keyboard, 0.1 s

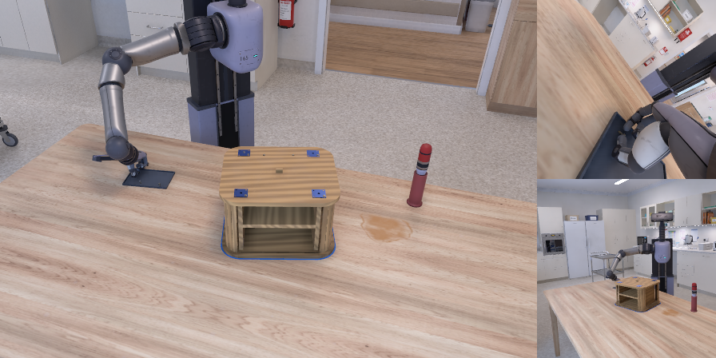R -427 908 1375, 3 99 10, 21 -10 97, 3, tips 14 28 90, 15 51 92, 6 36 63, -9 34 56. Base. Camera 912, 0 56 83, 100 -1 0

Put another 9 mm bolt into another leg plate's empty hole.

> f1
